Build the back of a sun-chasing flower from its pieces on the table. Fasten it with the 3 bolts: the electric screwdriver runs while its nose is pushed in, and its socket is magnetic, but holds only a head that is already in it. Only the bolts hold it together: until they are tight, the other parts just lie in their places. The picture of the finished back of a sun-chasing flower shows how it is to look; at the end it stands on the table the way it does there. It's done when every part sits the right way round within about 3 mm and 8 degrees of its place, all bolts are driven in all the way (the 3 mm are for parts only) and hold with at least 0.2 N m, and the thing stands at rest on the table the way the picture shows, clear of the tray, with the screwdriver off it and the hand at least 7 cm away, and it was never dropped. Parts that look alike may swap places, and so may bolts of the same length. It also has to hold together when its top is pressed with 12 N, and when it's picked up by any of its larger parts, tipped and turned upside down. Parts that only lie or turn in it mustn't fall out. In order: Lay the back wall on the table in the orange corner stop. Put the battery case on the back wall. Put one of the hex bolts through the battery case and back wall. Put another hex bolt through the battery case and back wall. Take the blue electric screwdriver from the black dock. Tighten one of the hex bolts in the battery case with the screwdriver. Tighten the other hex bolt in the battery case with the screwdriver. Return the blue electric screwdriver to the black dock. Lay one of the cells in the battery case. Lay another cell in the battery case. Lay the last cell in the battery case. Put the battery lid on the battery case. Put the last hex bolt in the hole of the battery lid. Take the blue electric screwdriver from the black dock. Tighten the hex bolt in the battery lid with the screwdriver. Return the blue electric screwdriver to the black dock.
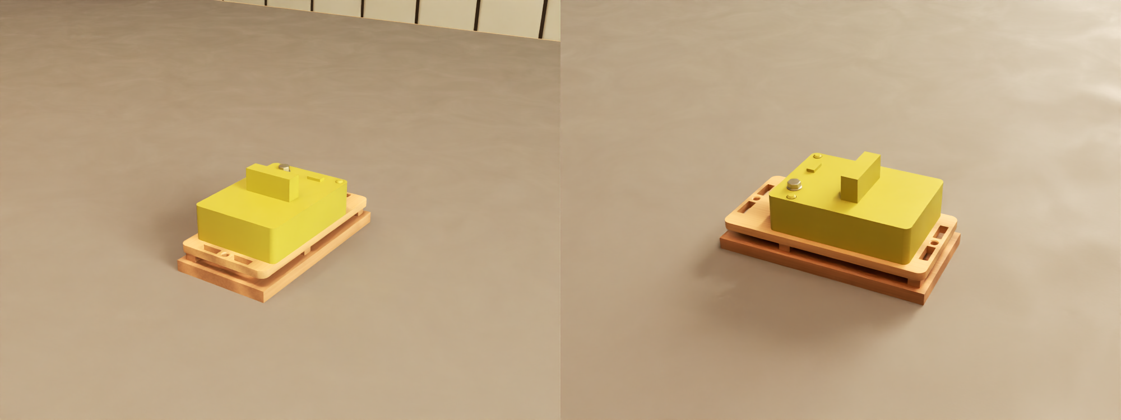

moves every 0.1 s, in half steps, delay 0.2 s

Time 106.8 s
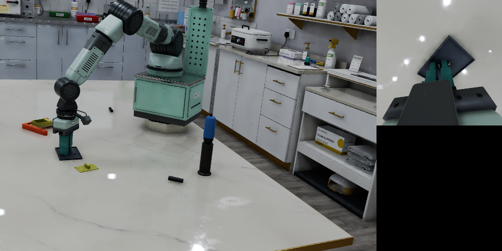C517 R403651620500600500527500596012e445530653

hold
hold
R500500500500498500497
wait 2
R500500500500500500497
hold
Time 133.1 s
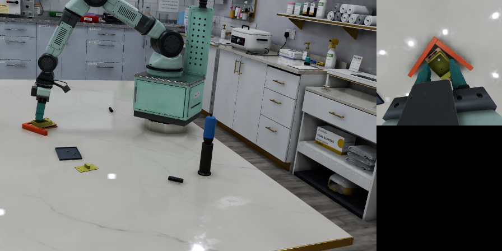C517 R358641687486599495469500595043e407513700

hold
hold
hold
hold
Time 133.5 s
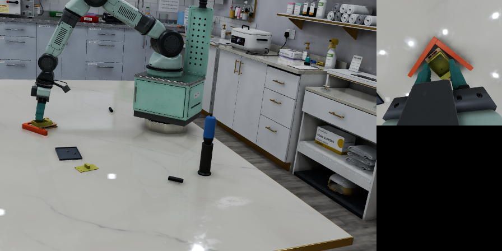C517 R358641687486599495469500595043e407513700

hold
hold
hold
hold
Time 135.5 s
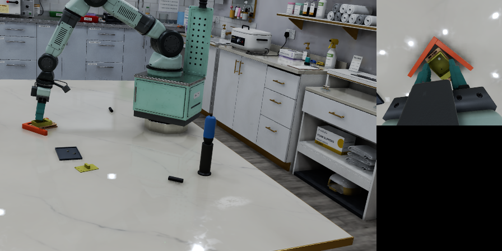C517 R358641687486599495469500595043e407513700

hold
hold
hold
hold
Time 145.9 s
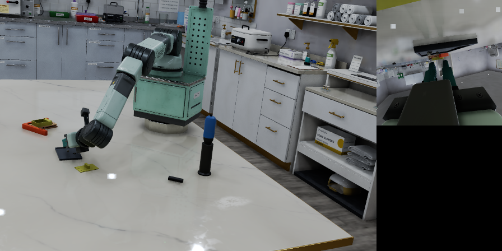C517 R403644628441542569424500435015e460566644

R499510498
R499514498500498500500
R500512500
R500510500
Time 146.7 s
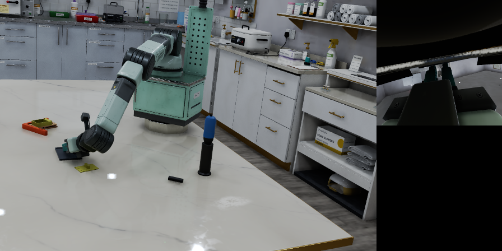C517 R403648627440542568426500433015e460569645

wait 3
R500504500
R500506500
R500508500
R500506500
hold
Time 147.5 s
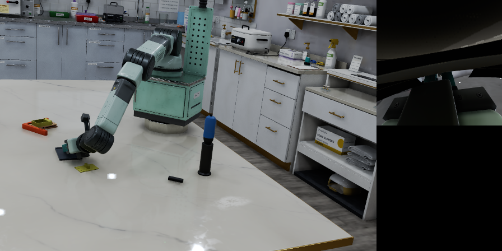C517 R403648627440542568425500433015e460570645

R500500500
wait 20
R500500500500500500484
hold
hold
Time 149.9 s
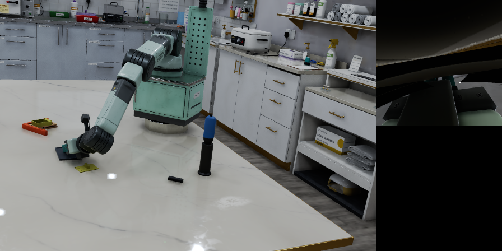C517 R403649627440542568425500433015e460570645

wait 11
R500498500
R500494500
R499488503499498498500
R492480507496496495500
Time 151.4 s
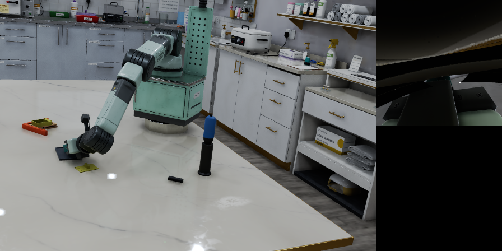C517 R403648627440542568425500433006e460570645

R483476518493490492500
R472474531486482486500
R464474545480474478500
R457474559475468471500
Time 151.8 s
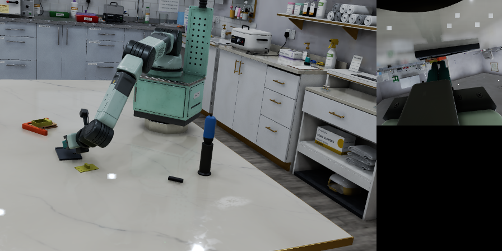C517 R401645629438546564428500430006e460560644

R454478568476464467500
R454484573478462461500
R454490573479462459500
R456496572481462458500
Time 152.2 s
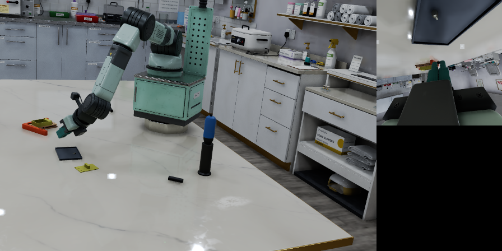C517 R391639642438569537449500414006e454526652

R461500568485462458500
R464500564489464461500
R469500556492468464500e388460608
R467500552495472467500e376474630
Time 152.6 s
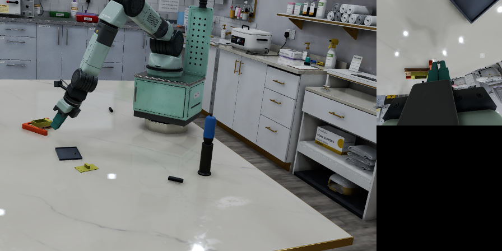C517 R382638655453587515472501404006e442514662

R464502549496474469500
R462502550497474471500e388508654
R464504554498472468500e406526651
R463506563502468462500
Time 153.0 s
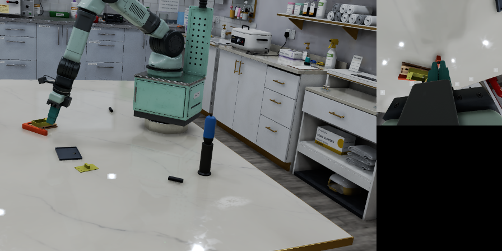C517 R374639668476597502495501400006e412509696

R466508566504466462500
R464510566505468464500
R469510558504472468500
R480510541504480479500
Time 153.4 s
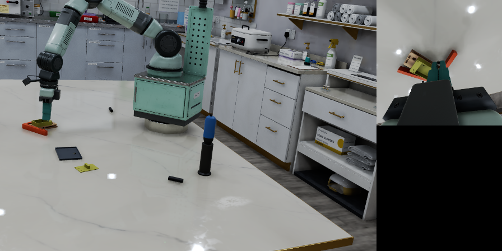C517 R368639679498600501516501401006e399517719

R488508524504488488500
hold
R499502503
hold
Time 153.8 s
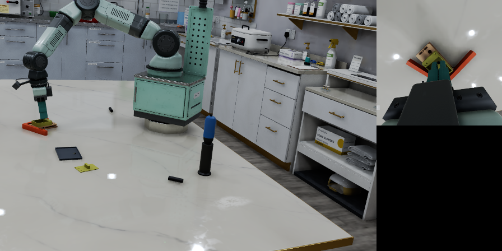C517 R363641688515599504531500405006e394528730

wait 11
R498500501
R496504500
R495508498
R495510498
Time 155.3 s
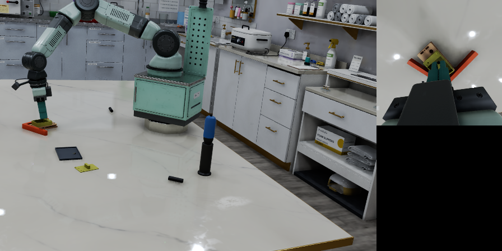C517 R362641688515599505531500405006e393528730

R495508498
R495508498
R496508500
R498510501
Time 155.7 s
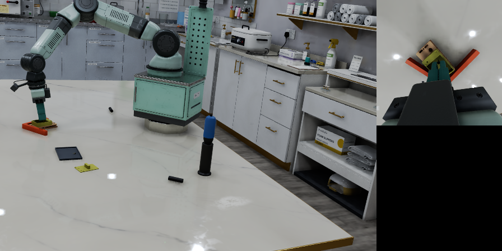C517 R361643688515599505531500405006e393530729

R500510500
R500508500
R498508501e498510505
R498508501
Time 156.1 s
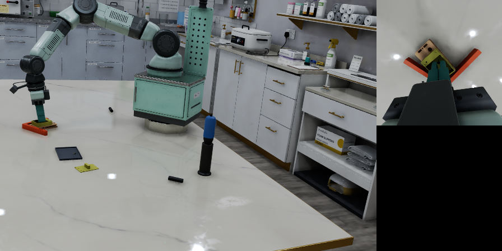C517 R361645688515599505531500405006e392531729

R501506502
R500504500
R502504499
R502506499
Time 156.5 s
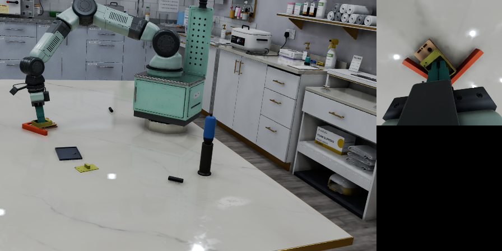C517 R361647688515599505531500405006e392533730

R500506500
hold
hold
hold
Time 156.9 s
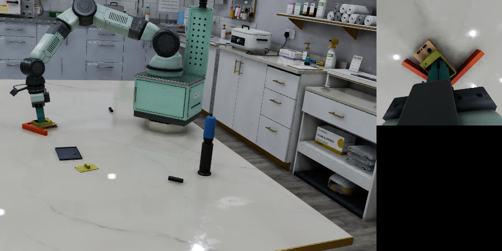C517 R361648688515599505531500405006e392534729

hold
hold
hold
R500500500500500500514
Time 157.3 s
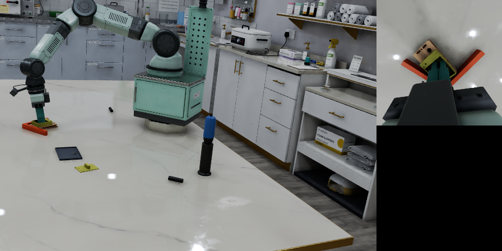C517 R361648688515599505531500405006e392534729

R500500500500500500504
hold
R500494500
R500488500
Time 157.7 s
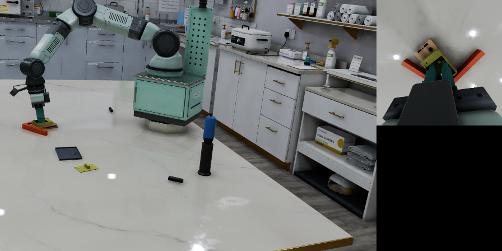C517 R361648688515599505531500405011e392534729

R499478498
R499474498
R500474500
R500480500500500500534
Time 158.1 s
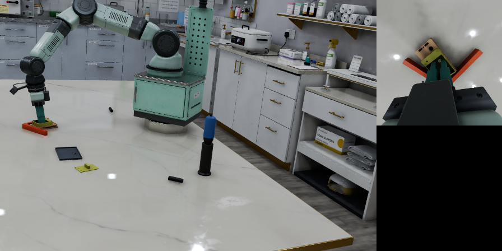C517 R361644688515599505531500405010e393531730

R501488497
hold
hold
hold
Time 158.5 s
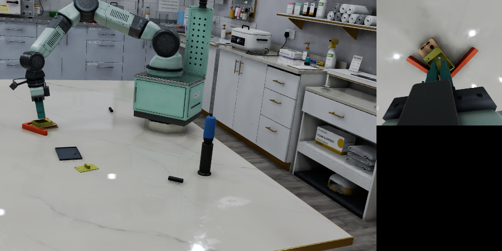C517 R361641688515599505531500405018e393529730

hold
hold
hold
hold
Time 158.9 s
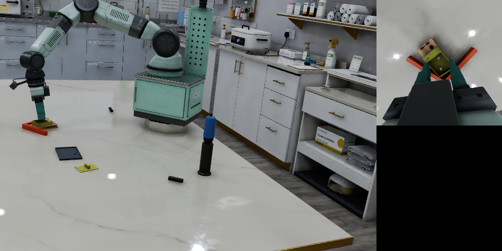C517 R361641688515599505531500405044e393529730

hold
hold
hold
hold
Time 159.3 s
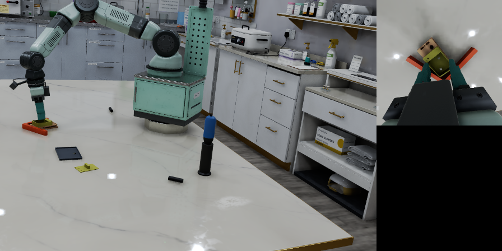C517 R361641688515599505531500405044e393529730

hold
hold
hold
hold
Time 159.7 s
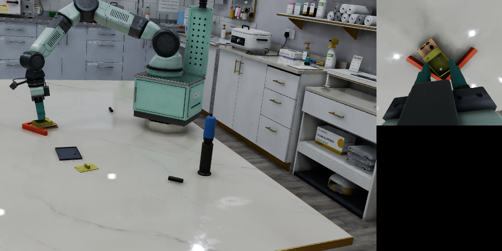C517 R361641688515599505531500405044e393529730

hold
hold
hold
hold
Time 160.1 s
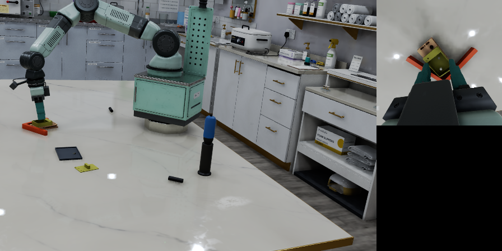C517 R361641688515599505531500405044e393529730

hold
hold
hold
hold
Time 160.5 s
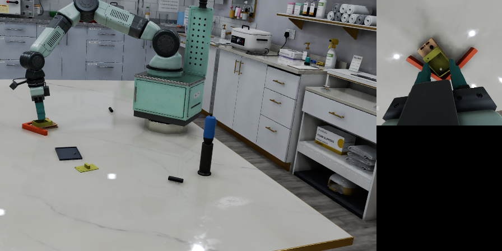C517 R361641688515599505531500405044e393529730

hold
hold
hold
hold
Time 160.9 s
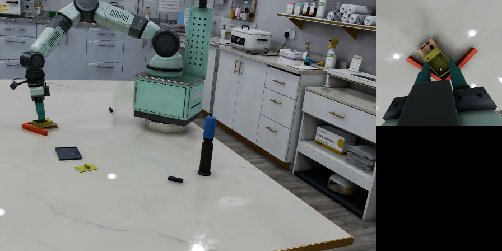C517 R361641688515599505531500405044e393529730

hold
hold
hold
hold
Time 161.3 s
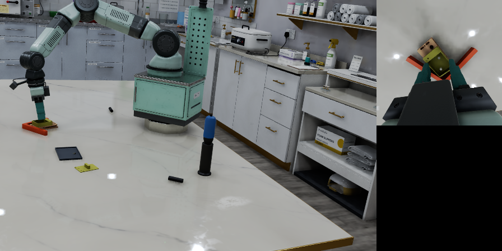C517 R361641688515599505531500405044e393529730

hold
hold
hold
hold
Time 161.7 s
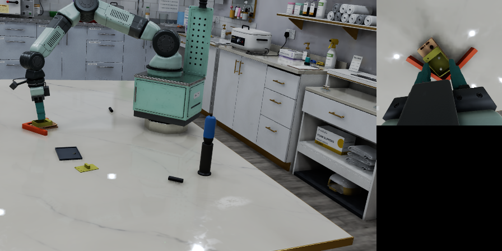C517 R361641688515599505531500405044e393529730

hold
hold
hold
hold
